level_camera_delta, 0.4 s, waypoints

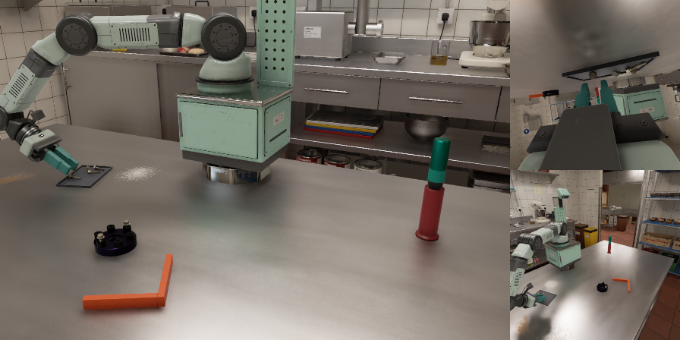R -511 440 1158, 79 57 -22, 26 0 97, 22. Camera 480, 0 36 93, 100 0 0

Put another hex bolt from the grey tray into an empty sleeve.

R501521500500495500500
